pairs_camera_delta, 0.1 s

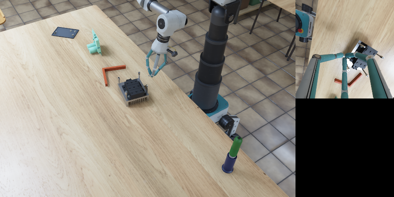R 23 -123 1561, -22 73 64, -90 10 -43, 6, tips 0 -11 199, 8 4 198, -7 3 198. Base. Camera 1141, 1 -69 -72

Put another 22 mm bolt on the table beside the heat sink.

position x=-3 y=+23 z=+24 rotation rx=-0.3 ry=-0.1 rz=+0.0 grip=-6 thumb thumb_x=+0 thumb_y=+3 thumb_z=-1 index index_x=-2 index_y=-3 index_z=-1 middle middle_x=+2 middle_y=-3 middle_z=-1 | base forward=+0 left=+0 turn_left=+0.0
